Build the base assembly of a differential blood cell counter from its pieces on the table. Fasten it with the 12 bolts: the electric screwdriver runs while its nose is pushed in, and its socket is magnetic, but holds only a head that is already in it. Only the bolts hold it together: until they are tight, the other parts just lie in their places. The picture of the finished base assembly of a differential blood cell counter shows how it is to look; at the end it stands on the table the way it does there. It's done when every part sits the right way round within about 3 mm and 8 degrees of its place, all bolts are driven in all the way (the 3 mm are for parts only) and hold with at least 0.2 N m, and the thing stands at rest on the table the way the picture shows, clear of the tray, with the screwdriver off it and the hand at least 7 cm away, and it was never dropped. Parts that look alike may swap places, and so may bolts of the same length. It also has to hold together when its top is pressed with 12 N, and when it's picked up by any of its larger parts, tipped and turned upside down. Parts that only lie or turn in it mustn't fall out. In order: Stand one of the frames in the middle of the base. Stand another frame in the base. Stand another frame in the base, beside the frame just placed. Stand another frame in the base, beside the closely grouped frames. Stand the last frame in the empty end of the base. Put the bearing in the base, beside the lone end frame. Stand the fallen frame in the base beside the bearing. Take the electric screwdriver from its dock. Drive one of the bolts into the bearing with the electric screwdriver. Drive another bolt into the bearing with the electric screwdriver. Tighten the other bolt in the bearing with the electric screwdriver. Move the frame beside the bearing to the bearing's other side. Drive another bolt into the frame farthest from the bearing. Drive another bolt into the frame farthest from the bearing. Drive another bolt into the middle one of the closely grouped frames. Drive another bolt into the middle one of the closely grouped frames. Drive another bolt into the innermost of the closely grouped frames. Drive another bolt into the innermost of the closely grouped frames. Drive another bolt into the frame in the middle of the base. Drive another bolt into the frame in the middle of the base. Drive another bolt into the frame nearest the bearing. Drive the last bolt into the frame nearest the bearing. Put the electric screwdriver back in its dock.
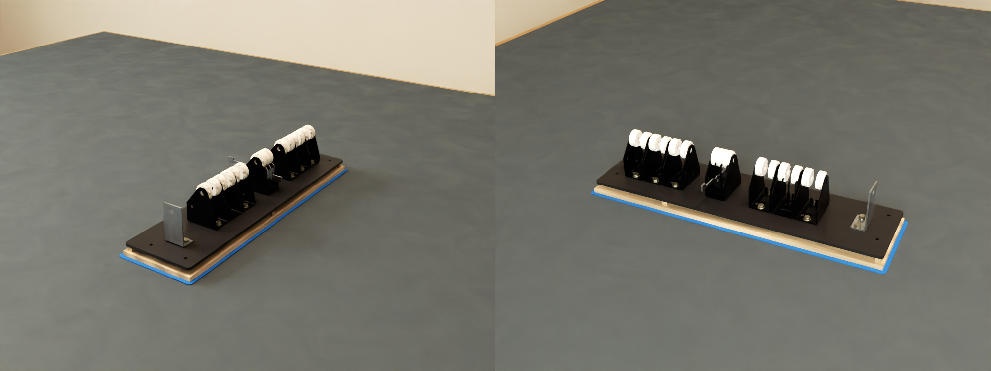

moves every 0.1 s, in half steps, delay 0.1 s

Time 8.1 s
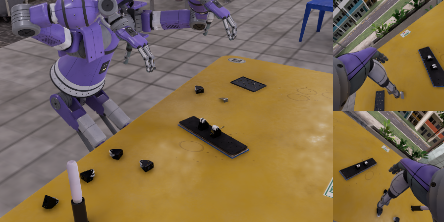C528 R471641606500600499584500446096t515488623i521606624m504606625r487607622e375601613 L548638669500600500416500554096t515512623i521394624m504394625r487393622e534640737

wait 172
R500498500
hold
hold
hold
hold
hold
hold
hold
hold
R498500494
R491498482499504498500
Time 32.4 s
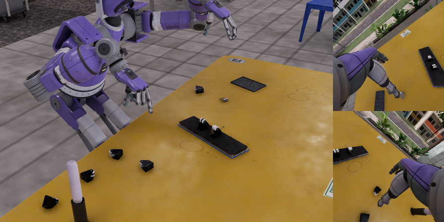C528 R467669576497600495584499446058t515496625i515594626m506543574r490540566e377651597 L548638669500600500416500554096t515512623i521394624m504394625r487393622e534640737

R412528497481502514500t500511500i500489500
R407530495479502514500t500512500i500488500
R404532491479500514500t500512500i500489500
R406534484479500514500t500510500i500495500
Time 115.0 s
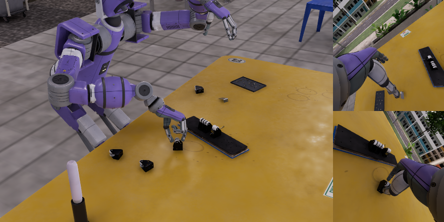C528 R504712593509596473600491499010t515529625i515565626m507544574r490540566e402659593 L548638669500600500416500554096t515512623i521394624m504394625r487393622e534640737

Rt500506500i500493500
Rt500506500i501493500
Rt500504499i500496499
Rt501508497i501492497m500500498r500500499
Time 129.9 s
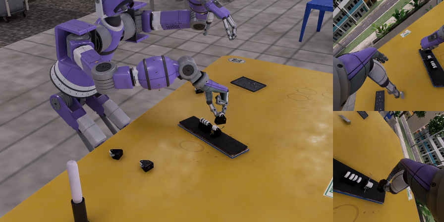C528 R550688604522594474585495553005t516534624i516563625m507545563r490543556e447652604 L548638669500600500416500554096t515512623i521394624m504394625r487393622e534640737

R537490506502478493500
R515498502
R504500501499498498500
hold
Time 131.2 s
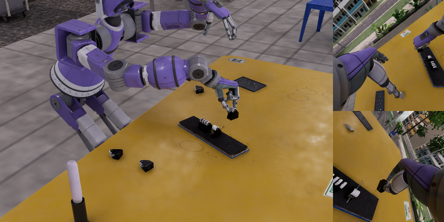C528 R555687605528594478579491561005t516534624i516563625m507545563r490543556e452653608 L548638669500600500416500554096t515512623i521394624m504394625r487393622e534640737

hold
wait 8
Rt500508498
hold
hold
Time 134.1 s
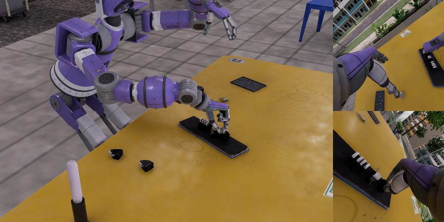C528 R546707599529593478579490561005t515534624i516563625m507545563r490543556e442663603 L548638669500600500416500554096t515512623i521394624m504394625r487393622e534640737

hold
hold
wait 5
Ri501491498
hold
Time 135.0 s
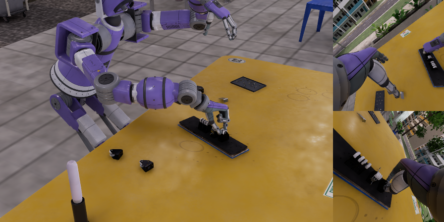C528 R546707599529593478579490561005t515534624i516563625m507545563r490543556e442663603 L548638669500600500416500554096t515512623i521394624m504394625r487393622e534640737

Ri501491497
hold
hold
hold
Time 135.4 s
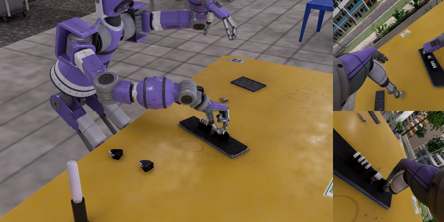C528 R546707599529593478579490561005t515533624i515562625m507545563r490543556e442663603 L548638669500600500416500554096t515512623i521394624m504394625r487393622e534640737

Ri501492498
hold
hold
hold
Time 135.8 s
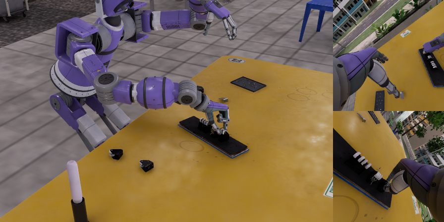C528 R546707599529593478579490561005t515534624i515562625m507545562r490543556e442663603 L548638669500600500416500554096t515512623i521394624m504394625r487393622e534640737

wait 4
R502502501
R504504501
R504504501
R504502499
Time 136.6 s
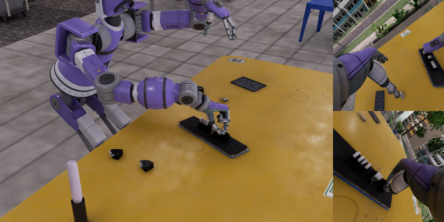C528 R547708599529593478579490561005t515534624i515562625m507545562r490543556e443664604 L548638669500600500416500554096t515512623i521394624m504394625r487393622e534640737

R504502499
R502504499
R502502501
R502502499
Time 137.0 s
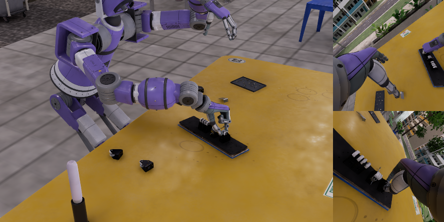C528 R547708599529593478579490561005t515534624i515562625m507545562r490543556e444664604 L548638669500600500416500554096t515512623i521394624m504394625r487393622e534640737

hold
R500502500
R500502500
R500504500
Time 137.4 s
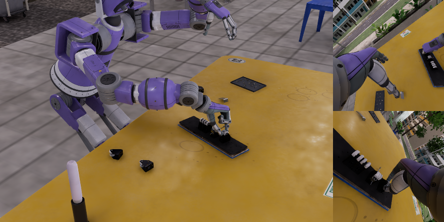C528 R547708599529593478579490561005t515534624i515562625m507545562r490543556e444664604 L548638669500600500416500554096t515512623i521394624m504394625r487393622e534640737

R500500500
hold
hold
hold
Rt500509498
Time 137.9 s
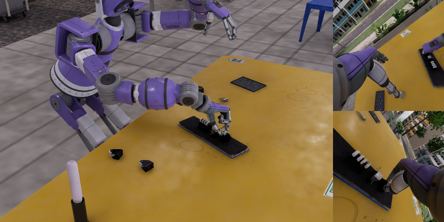C528 R547708599529593478579490561005t515534625i515562625m507545562r490543556e444664604 L548638669500600500416500554096t515512623i521394624m504394625r487393622e534640737

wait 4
Rt501506498i501494498
Rt500501500i500499500
Rt500499500i500501500
Rt500499500i500502500
Rt500498500i500502500
Rt500498500i500503500
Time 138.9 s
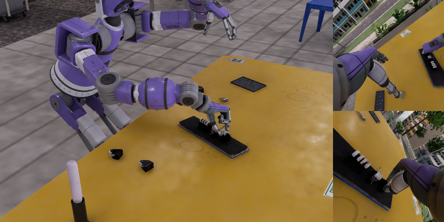C528 R547708599529593478579490561008t515532625i515565625m507545563r490543556e444664604 L548638669500600500416500554096t515512623i521394624m504394625r487393622e534640737

Rt500492500i500505500m500500502r500499502
Rt500494500i500504500m500498507r500499505
Ri500502500m500498507r500499505
Rm500499507r500499506
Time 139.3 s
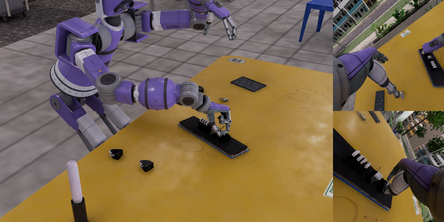C528 R547708599529593478579490561016t515525625i515569625m507544567r490542559e444664604 L548638669500600500416500554096t515512623i521394624m504394625r487393622e534640737

Rm500500502r500499505
Rm500500502r500499504
Rm499500502
Rr500500501
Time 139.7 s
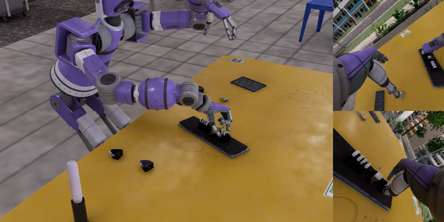C528 R547709599529593478579490561016t515525625i515569625m506543572r490540565e444664604 L548638669500600500416500554096t515512623i521394624m504394625r487393622e534640737

Rm500500502r500500501
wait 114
R498494501
R496482501
R495466504
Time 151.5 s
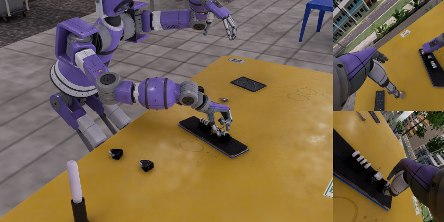C528 R547707599529593478579490561016t515525625i515569625m507543573r490540566e443663604 L548638669500600500416500554096t515512623i521394624m504394625r487393622e534640737

R493448506
R493442506
R495450504
R497466503500500500500
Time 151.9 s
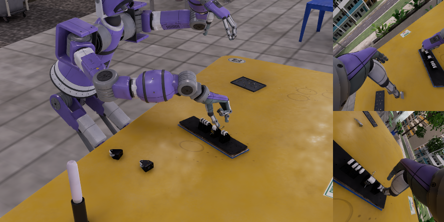C528 R546697600529593478579490561016t515525625i515569625m507543573r490540566e442659602 L548638669500600500416500554096t515512623i521394624m504394625r487393622e534640737

R499484502
hold
R500500500
hold
hold
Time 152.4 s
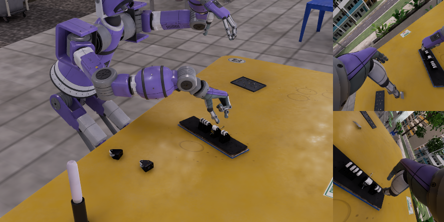C528 R545694600529593478579490561016t515525625i515569625m507543573r490540566e442658602 L548638669500600500416500554096t515512623i521394624m504394625r487393622e534640737

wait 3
B505500500
B516499500
B528499500
B530499500
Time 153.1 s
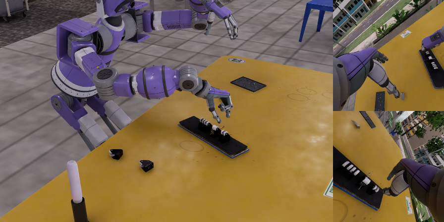C528 R551694596529593478579490561016t515525625i515569625m507543573r490540566e446658599 L554638664500600500416500554096t515512623i521394624m504394625r487393622e538640734

B521499500
hold
hold
hold
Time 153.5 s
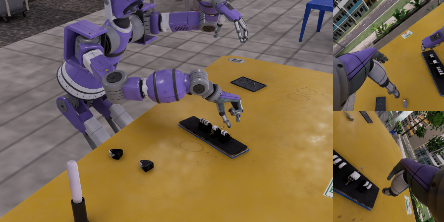C528 R554694594529593478579490561016t515525625i515569625m507543573r490540566e451658595 L556637662500600500416500554096t515512623i521394624m504394625r487393622e543640731

hold
hold
hold
hold
